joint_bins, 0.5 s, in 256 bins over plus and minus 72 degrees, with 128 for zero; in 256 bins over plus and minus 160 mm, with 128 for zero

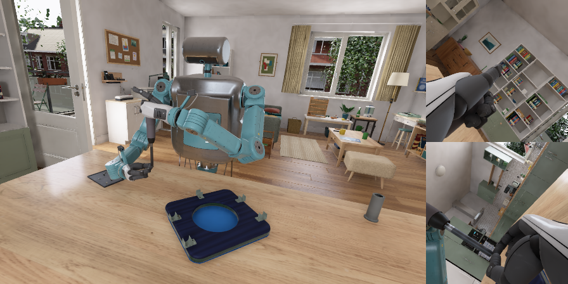R joints 27 17 -21 75 127 -58 -2, 498 -47 160, -33 91 26, 94 34 -1, 0, tips 18 39 106, 19 52 108, 7 44 67. L joints 57 10 -37 91 110 -53 38, 458 -99 389, -65 -76 9, -76 65 -4, 0, tips 65 -95 80, 22 -33 66, 5 -30 61. Torso joints 269. Base. Camera 1108 356 497, -91 -27 -30, -31 95 7

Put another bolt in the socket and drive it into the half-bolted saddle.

128 128 128 128 128 128 128 0 128 128 128 128 128 128 128 128 128 129 129 127 132 123 134 134 0 128 128 128 128 128 128 128 128 128 128 128 128 128
